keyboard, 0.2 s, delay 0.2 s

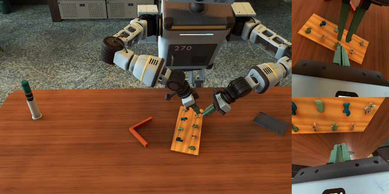R 240 789 880, 55 84 1, -2 0 100, 12. L 279 812 880, -66 75 -1, -2 0 100, 2. Base. Camera 893, 0 63 78, 100 0 0

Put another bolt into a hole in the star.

R> d2 f3 L> x2
